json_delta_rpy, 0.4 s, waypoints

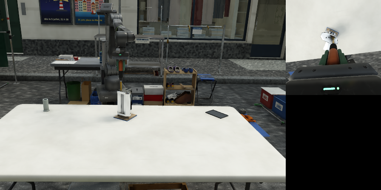R 519 -5 1124, -1 1 -100, -28 -96 0, 29. Base. Camera 2295 -313 1518, -92 25 -31, 25 97 2

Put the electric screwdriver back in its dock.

{"arm": {"position": {"x": -0.1, "y": 0.8, "z": -4.0}, "rotation": {"roll": 0.2, "pitch": 0.1, "yaw": -0.1}, "grip": 0.00}}
